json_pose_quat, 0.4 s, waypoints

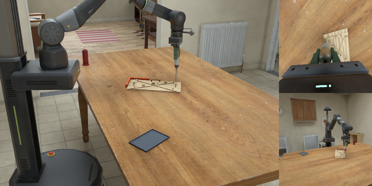R 729 184 932, 3 0 -100, -35 -94 -1, 34. Base. Camera 452 -1508 1420, 3 92 -39, 100 -3 0
{"arm": {"position": [0.729, 0.184, 0.932], "rotation": [0.001, -0.984, 0.178, -0.015], "gripper": 0.034}, "base": [0.000, 0.000, 0.000]}

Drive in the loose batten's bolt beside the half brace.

{"arm": {"position": [0.728, 0.183, 0.927], "rotation": [0.001, -0.984, 0.178, -0.016], "gripper": 0.001}}
